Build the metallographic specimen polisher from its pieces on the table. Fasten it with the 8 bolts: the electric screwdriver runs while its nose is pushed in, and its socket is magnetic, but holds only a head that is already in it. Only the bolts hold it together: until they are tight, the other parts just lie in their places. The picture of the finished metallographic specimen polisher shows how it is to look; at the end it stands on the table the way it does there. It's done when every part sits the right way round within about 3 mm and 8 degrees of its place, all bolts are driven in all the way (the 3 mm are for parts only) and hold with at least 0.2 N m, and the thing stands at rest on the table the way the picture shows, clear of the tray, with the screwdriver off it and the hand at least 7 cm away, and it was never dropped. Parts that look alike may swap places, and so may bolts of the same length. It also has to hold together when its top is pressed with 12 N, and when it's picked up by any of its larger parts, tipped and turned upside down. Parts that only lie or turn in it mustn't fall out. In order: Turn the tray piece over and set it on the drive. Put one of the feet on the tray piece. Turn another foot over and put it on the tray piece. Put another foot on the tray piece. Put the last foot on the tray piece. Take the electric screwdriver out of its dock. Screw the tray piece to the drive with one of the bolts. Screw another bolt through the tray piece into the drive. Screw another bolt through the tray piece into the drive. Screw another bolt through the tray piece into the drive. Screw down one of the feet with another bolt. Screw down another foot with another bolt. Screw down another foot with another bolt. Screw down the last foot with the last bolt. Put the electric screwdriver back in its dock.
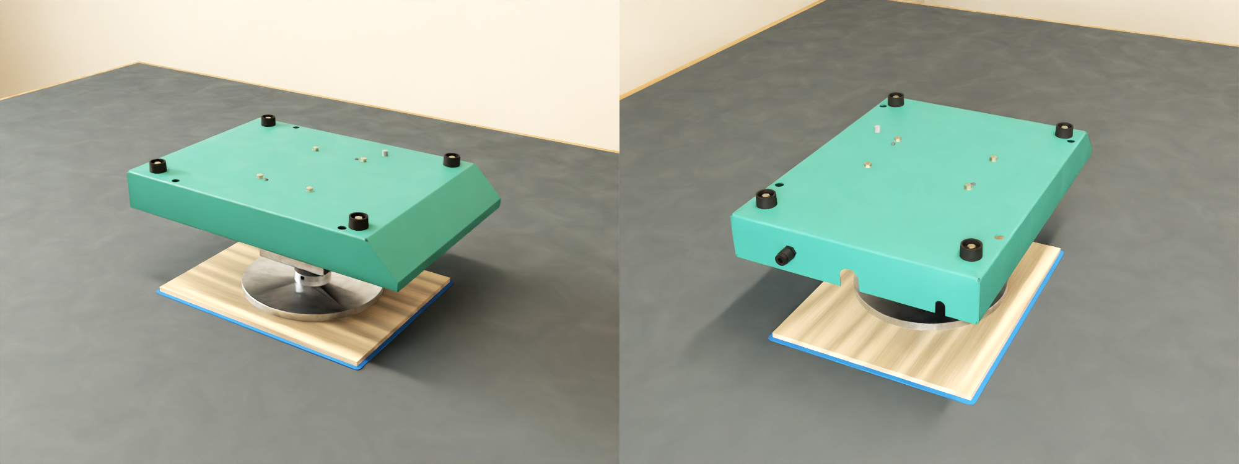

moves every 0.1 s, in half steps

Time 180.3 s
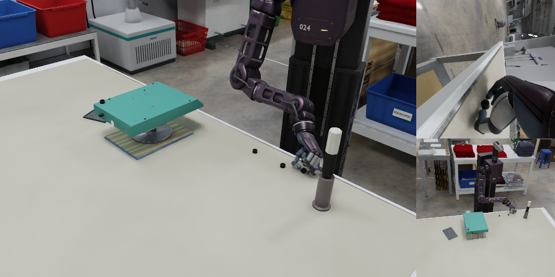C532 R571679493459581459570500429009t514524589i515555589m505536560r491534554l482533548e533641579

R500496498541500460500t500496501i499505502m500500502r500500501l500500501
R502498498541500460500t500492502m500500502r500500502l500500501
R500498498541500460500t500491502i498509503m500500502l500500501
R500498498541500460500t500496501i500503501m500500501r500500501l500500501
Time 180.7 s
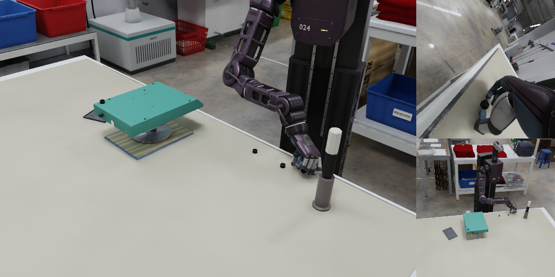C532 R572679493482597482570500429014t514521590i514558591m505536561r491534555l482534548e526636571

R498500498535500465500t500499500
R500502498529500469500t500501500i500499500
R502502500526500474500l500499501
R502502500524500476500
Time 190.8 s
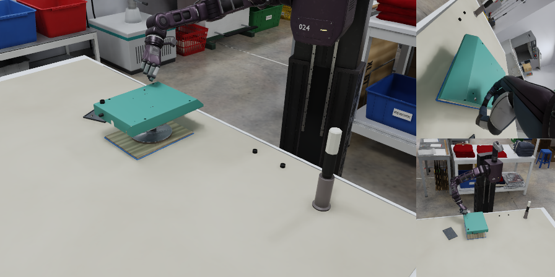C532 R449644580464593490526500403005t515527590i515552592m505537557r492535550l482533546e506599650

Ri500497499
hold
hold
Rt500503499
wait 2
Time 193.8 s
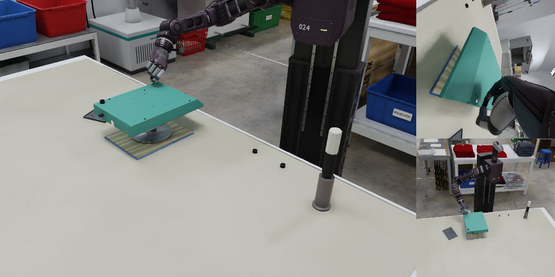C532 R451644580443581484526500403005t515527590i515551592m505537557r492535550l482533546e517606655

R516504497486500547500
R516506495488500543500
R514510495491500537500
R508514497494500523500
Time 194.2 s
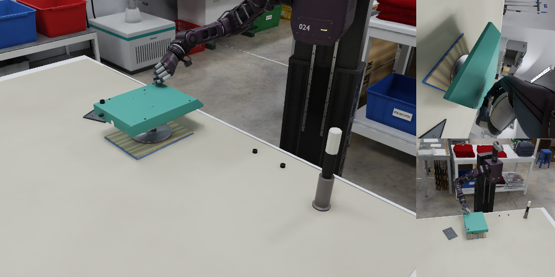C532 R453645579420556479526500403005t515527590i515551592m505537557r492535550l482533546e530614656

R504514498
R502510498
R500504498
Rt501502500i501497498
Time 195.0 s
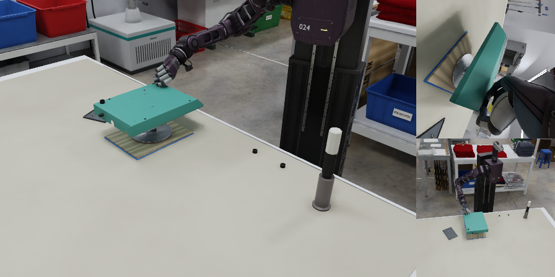C532 R454647579416550478526500403005t514527590i515551591m505537557r492535550l482533546e531615656

hold
Ri500498500r500500501
Rt500501500i500499500
Rt500499500i500501500r500500499
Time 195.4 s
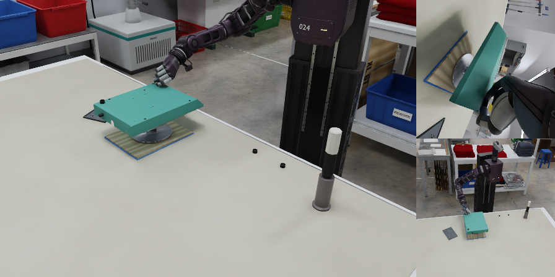C532 R454647579416550478526500403003t514527590i516550591m505537557r492535551l482533546e531615656

Rt500497500i500503500r500500499
Rt500495501i500505500
Rt500492501i499508500m500500501r500500502l500500501
Rt500492501i499509500m500500503r500499503l500500502
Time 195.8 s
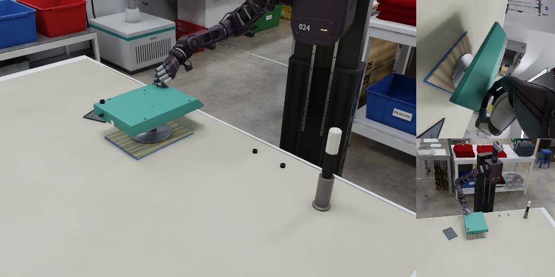C532 R454647579416550478526500403011t514523590i515555591m505537558r492535550l482533546e531615656

Rt500493501i499505501m500500504r500499504l500499503
Rt500497500r500499503
Rt500501500m500500502r500500502
Rt500503499
Rr500500501l501500501
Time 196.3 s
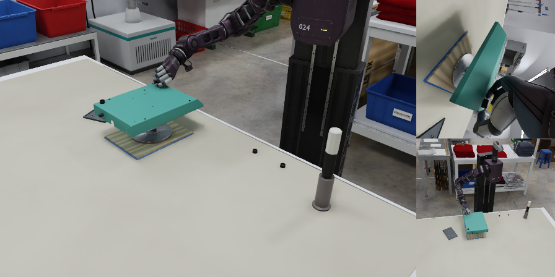C532 R454647579416550478526500403017t514519591i514560592m505537562r492534555l482532549e531615656

hold
Ri500499500
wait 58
R502492498
R504476498
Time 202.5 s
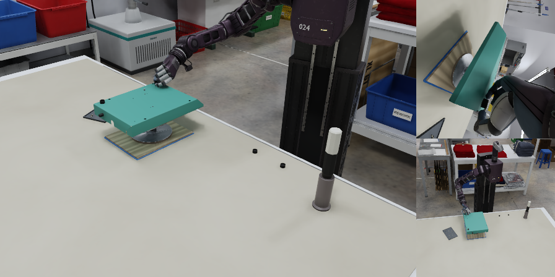C532 R454646579416550477526500403016t514520590i514559592m505537562r492534555l483532550e531615656

R509460491497498494500
R524446476488494483500
R541444460481488472500
R559456446476482460500e480484502
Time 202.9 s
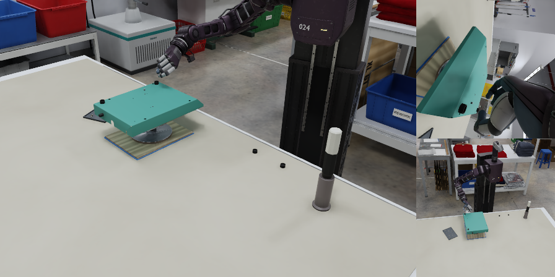C532 R459636574424557470529489405016t514520590i514559592m505537562r492534555l483532550e529612658

R571470437476476454500
R576482435478474454500
R579492437482472455500
R581498438488470457500
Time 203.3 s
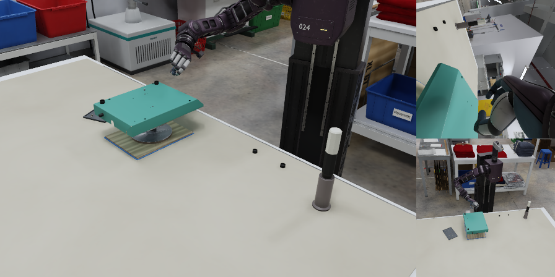C532 R475632561453571448538463415016t514520590i514559592m505537562r492534555l483532550e524611656

R581502440494468460500
R583508440499466464500
R585512442505466465500e451498466
R585518442511468469500
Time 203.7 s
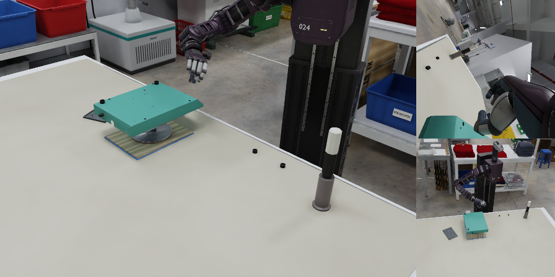C532 R492634550483578440544452424016t514520590i514559592m505537562r492534555l483532550e516612650

R583524444518470474500
R585530444524472480500
R583536446529474485500
R581542446535480491500
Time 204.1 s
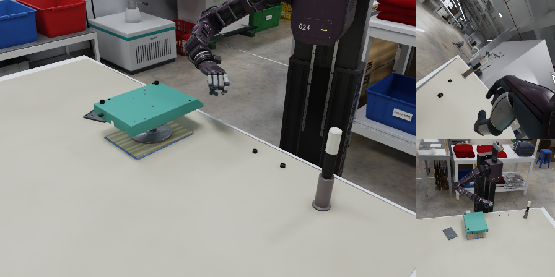C532 R510639538510587452551454428016t514520590i514559592m505537562r492534555l483532550e502609638

R578550449540488498500
R574560451543494504500e497558402
R568566452541502508500
R560574454539510513500
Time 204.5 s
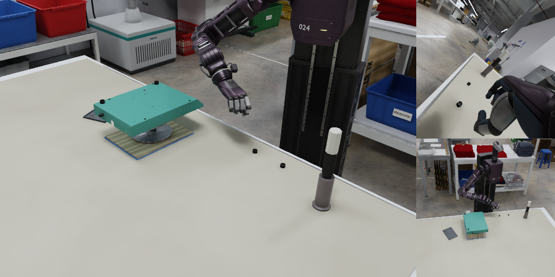C532 R526651529514597480557476421016t514520590i514559592m505537562r492534555l483532550e500620617

R549578461533514515500
R536578473523512512500
R523570484513508507500
R512554495
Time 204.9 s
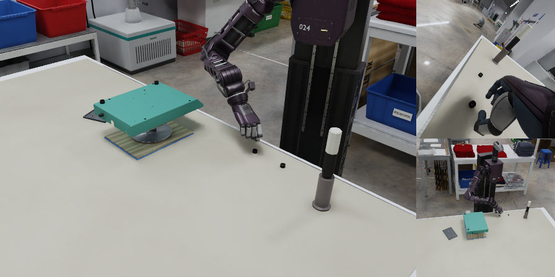C532 R536670522505600502550499414016t514520590i514559592m505537562r492534555l483532550e508630605

R504534500
R502516500500500502500
hold
R502500500
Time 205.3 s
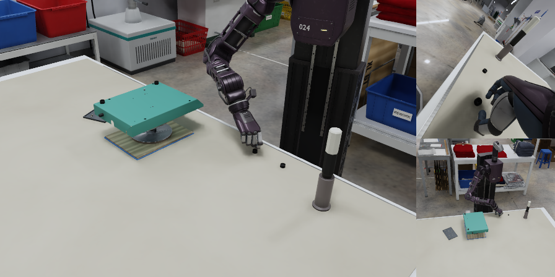C532 R536674522504600502550500413016t514520590i514559592m505537562r492534555l483532550e510631605

hold
hold
hold
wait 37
R508506495498500502500
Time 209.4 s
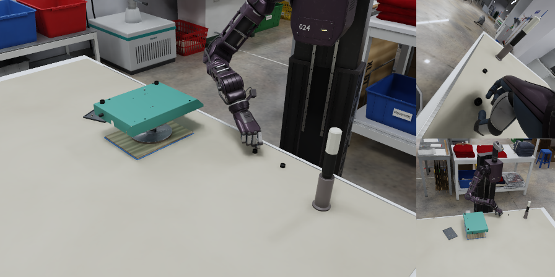C532 R536675522503600502550500413016t514520590i514559592m505537562r492534555l483532550e510631605

R517516490496500504500
R519524490496500504500
R513528493
R506522497498500502500
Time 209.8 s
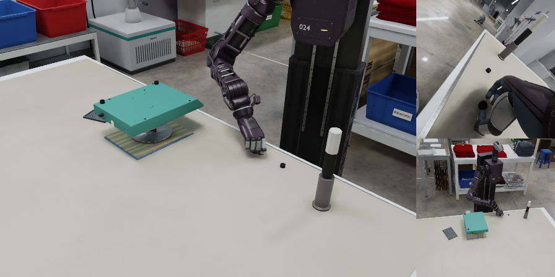C532 R539680520501600500550499413016t514520590i514559592m505537562r492534555l483532550e513634604

hold
R502502500
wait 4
R502502500
R502504500
R502504500
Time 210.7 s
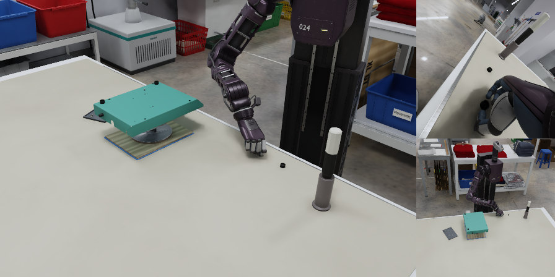C532 R539681520501600499550499413015t514520590i514558591m505537562r492534555l483532550e513634604

Ri499501500
hold
Ri499501501
Rt501504501i500497501
R502504500t500502500i500498500l500501499
Rt500504499i500497499m500500497r500500497l500500498
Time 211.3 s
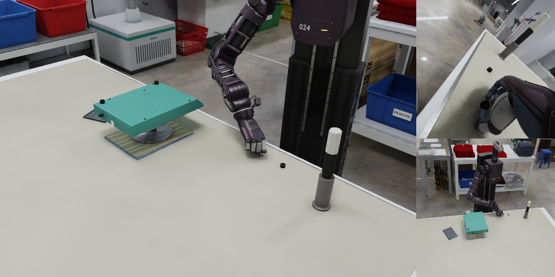C532 R539681520501600499550499413013t514522590i514557591m505537562r492534555l483533550e513634604

Rt500503499i500497499
R502502500l500500498
Ri500498500m500500497r500500498l500500498
Rt500502500i500498500r500500498
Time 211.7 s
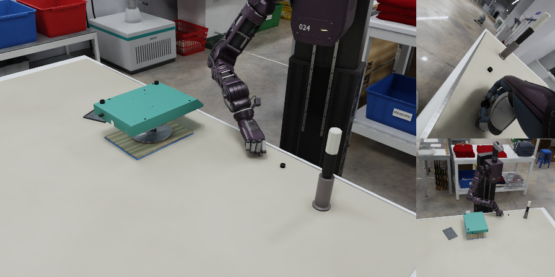C532 R539681520501600499550499413008t514525589i515554590m505537558r492534552l482533547e513634604

Rm500500497r500500498l500500498
Rt501502500i500498500r500501498l500501498
Rt501502500
Ri500498500m500500499
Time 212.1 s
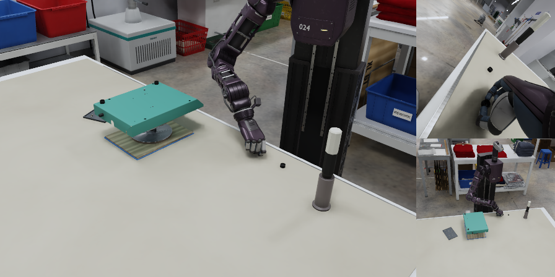C532 R539681520501600499550499413006t514527589i515553590m505537556r492534550l482534545e513634604

Rt500502500r500501499l500501499e482488496
Ri500498500
Rt500502500
Ri500498500
Rt500503500
Rt500503499
Ri500497499
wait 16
R500500500
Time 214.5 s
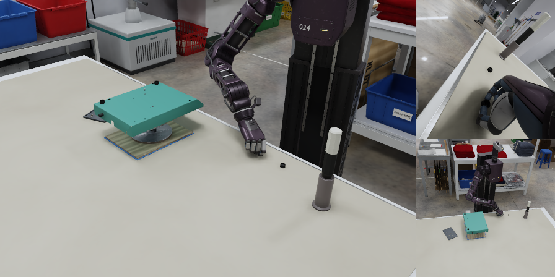C532 R539681520501600499550499413004t514527590i515552590m505537555r492535549l482535544e511633604

R500488500i500498500
R498470500t500502500l500500501
R488454503500504500500m500500501r500500501
R472448507498510502500
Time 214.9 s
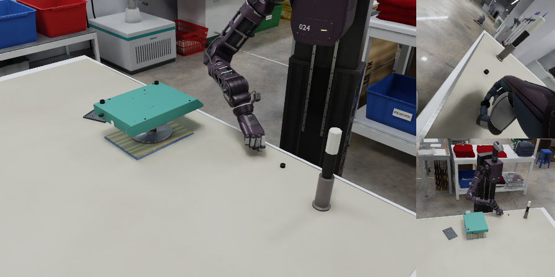C532 R538675521501600499549499413005t514527590i515552591m505537555r492535549l482535545e509631604

R451444512496516502500
R433444518494520503500m500500501l500499501
R424444523494524503500
R420444527496526502500
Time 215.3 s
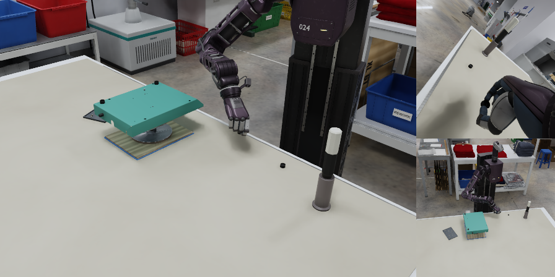C532 R524663525498600496536497407005t514527590i515552591m505537556r492535550l482534546e502624612

R422448529498526500500
R422452531498526500500
R423452537498530500500r500499501
R426452543500530498500
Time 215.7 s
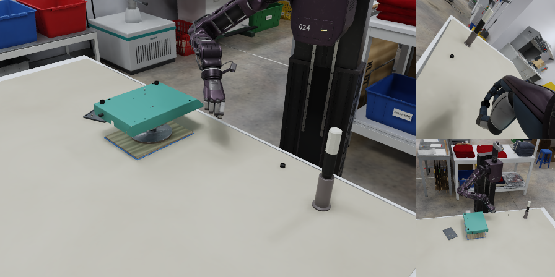C532 R509654531497600494519495402005t514527590i515552591m505537556r492535550l482534546e496612623

R426454549502532498500e481430556
R429454555504534498500m500500501
R433458556504534498500
R437464556506532495500e498432548
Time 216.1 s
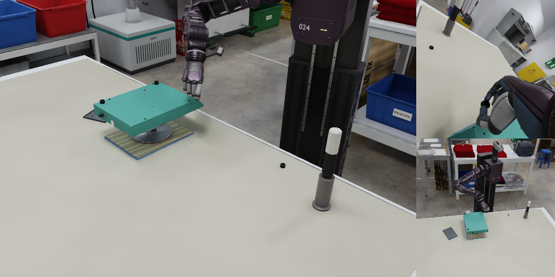C532 R491643544498600496491496400004t514527590i515552591m505537557r492534551l482534546e492595635

R444480549506528495500
R453498540506524497500
R472516525504516500500
R491526509
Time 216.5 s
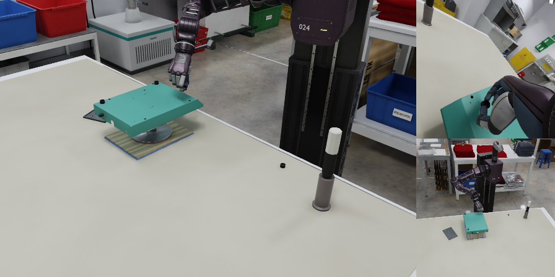C532 R482641552501600499475499403004t514527590i515552591m505537557r492534551l482534546e495593641

R500520500
hold
R502502500
hold
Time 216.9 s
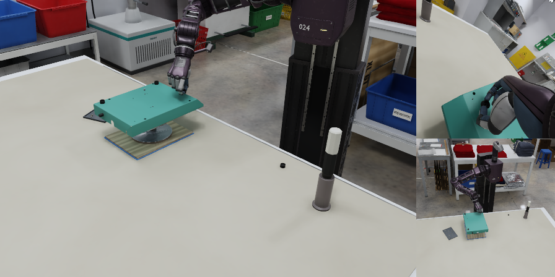C532 R481644553500600500474500403004t514527590i515552591m505537557r492534551l482534546e495594641

hold
R502500498
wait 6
Ri500497499
hold
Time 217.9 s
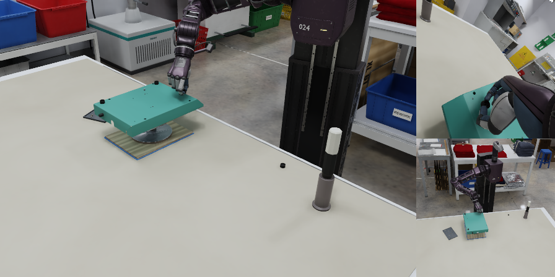C532 R481644553500600500474500403004t514527590i515552591m505537557r492534551l482534546e495594641

hold
hold
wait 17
R509502493
R521504488
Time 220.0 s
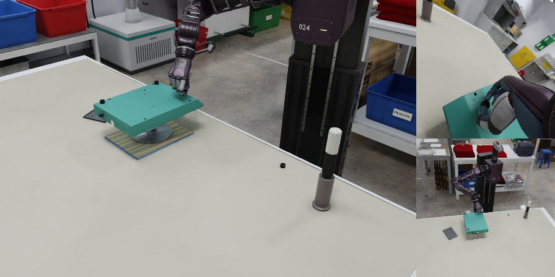C532 R483644552501600500474500403004t514527590i515552591m505537557r492534551l482534546e495594641

R525508486
R523514488
R515514491
R508514495
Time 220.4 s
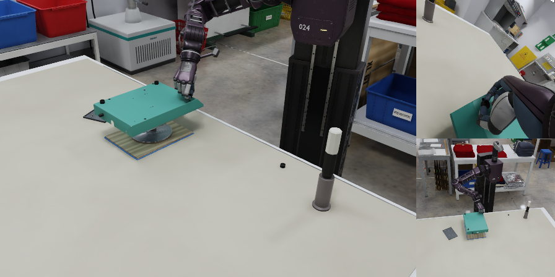C532 R486647550500600500474500403004t514527590i515552591m505537557r492534551l482534546e495597639

R502510498
Re498496500
hold
hold
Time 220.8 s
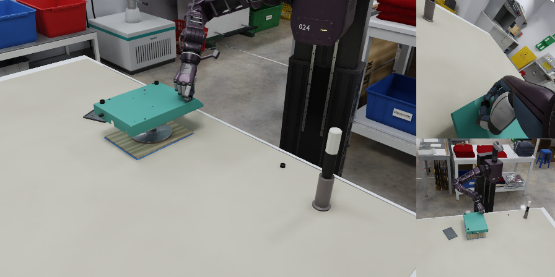C532 R486648550500600500474500403004t514527590i515552591m505537557r492534551l482534546e495597639

hold
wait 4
Rt500501500i500499500
Rt500499500i500501500
Rt500497500i500503500
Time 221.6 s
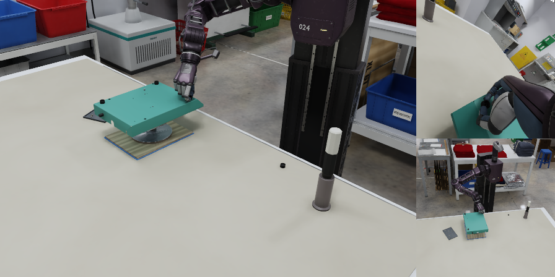C532 R486648550500600500474500403005t514527591i515552591m505537557r492534551l482534546e495597639

Rt500495500i500505500
Rt500493500i499506500m500500502r500500502l500500501
Rt500495500m500500503r500499502l500499502
Ri499503500m500500504r500499502l501499502
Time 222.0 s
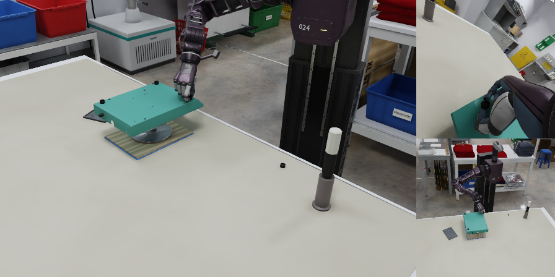C532 R486648550500600500474500403013t514521590i514557591m505537558r492534552l482533547e495597639

Rr500500503l501500503
Rm500500502r500500502l500500501
Ri500501500l500500501
Rr500500501l500500501
hold
hold
hold
Ri500500501
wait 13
Ri499500500
hold
R502500500
hold
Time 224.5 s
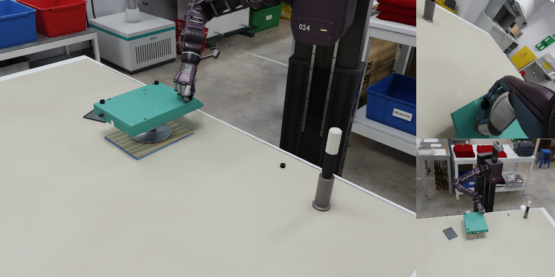C532 R486648550500600500474500403016t514520590i514560592m505537562r492534556l482533550e495597639

hold
hold
hold
hold
hold
Ri500499499
hold
hold
Ri500500501
hold
hold
hold
Ri500501500
hold
hold
hold
R502500498
hold
hold
hold
hold
hold
hold
hold
hold
hold
hold
Ri499500500
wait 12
R504486498
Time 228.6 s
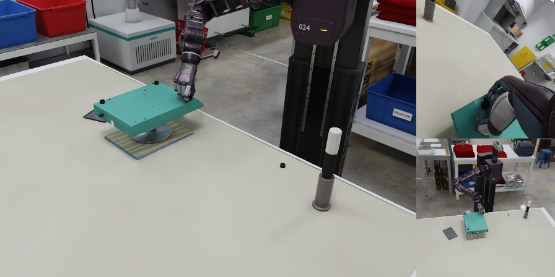C532 R487648550501600500474500403016t514520590i514559592m505537562r492534556l482533550e495597639

R506468495
R523464484495500492500
R543470468490498481500i500499500
R564482454486494473500i500499500
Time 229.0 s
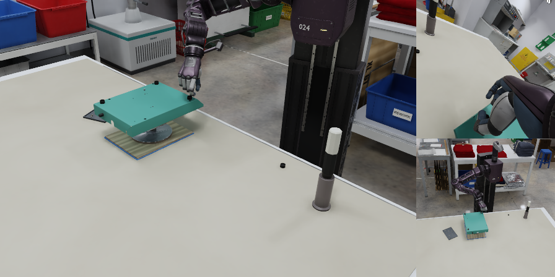C532 R493641545509599495475497403016t514520590i514559592m505537562r492534556l482533550e494596637

R575496445483490469500i500500499
R581506442481484468500i500501500
R585510442481480470500
R585514444484474473500
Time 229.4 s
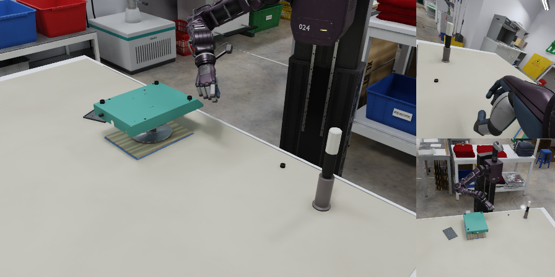C532 R511642533532594485486489402016t514520590i514560591m505537562r492534556l482533550e495606630

R585518444484468477500
R585522444484462483500
R587524446487458489500
R587530446490454497500
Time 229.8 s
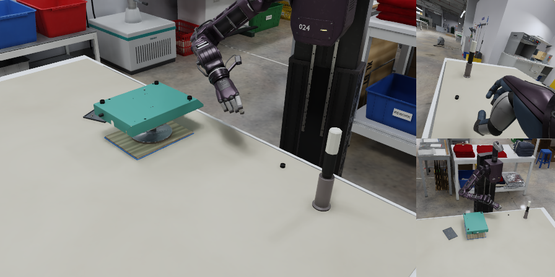C532 R529647522546588488513480403016t514520590i514560592m505537562r492534556l482533550e499619617

R585536446491450507500
R583542446494448519500
R580548449495450529500
R572554449497454538500
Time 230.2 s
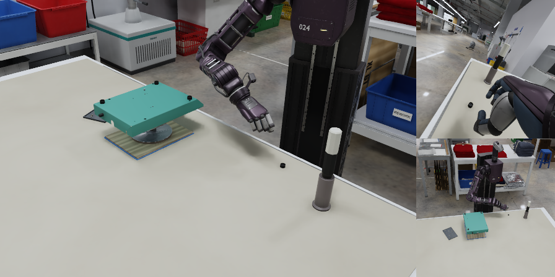C532 R546657510534594500551481416016t514520590i514560592m505537562r492534556l482533550e504627596

R562558450498460546500
R546562458498468544500
R531564469497478536500
R518556482498488522500
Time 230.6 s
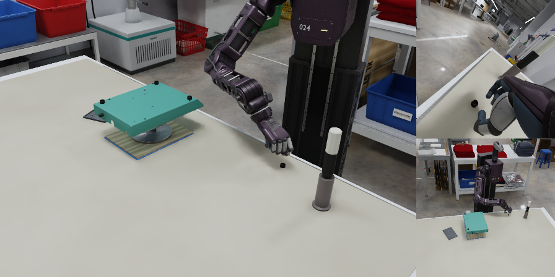C532 R554669503507600504570497428016t514520590i514560592m505537562r492534556l482533550e511629579

R509542493
R504524500498500502500
hold
hold
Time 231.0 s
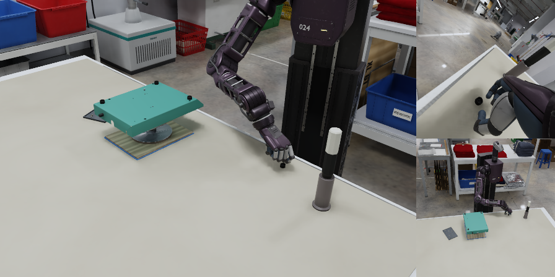C532 R555675502503600503571500430016t514520590i514560592m505537562r492534556l482533550e513631578

hold
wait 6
R504502498
R514510495498500502500
R524518494494502505500
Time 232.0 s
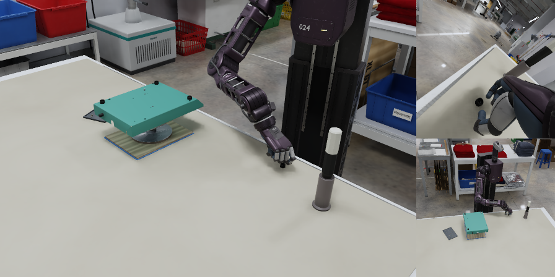C532 R556676501502600502571500429016t514520590i514560592m505537562r492534556l482533550e514631577

R522524496494502505500
R512524499
R504514500
hold
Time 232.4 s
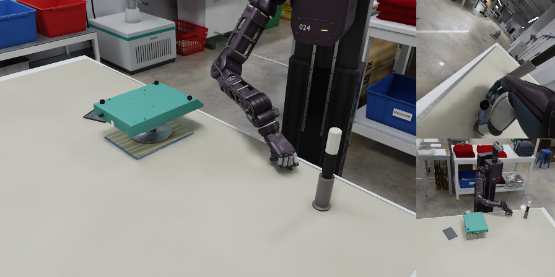C532 R558680501501600500570499429016t514520590i514560592m505537562r492534556l482533550e517633578

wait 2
R502500500
hold
R502502500
hold
R504502500
R504504500
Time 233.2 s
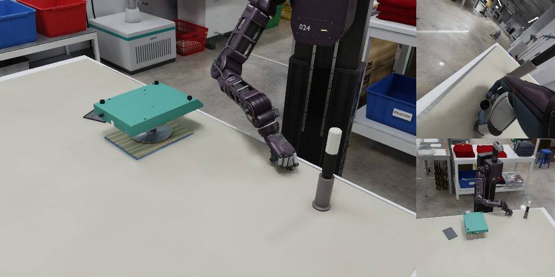C532 R558680501501600500570499429016t514520590i514559591m505537562r492534556l482533550e517633578

R502504500
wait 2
Rt500501500i500499500
Rt500504499i500497499m500500498r500500498l500500499
Rm500500497l500500498
Ri500497499r500500497
